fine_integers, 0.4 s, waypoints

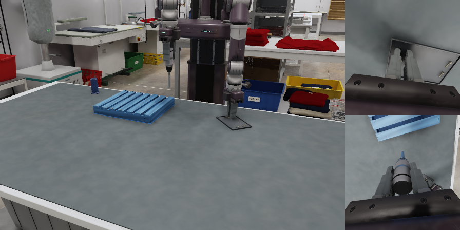R 473 6 283, 0 -1 -100, -100 9 0, 33. L 372 277 17, 0 0 -100, 70 72 0, 12. Base. Camera 1628 515 532, -85 -36 -38, -39 92 0
47281,620,28348,21165,-23106,189,3321,37234,27681,1663,11785,29101,-34,1178,0,0,0

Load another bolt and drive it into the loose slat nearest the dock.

47271,625,28438,21172,-23115,166,0,37175,27751,1680,11790,29095,-29,678,-2,1,-1
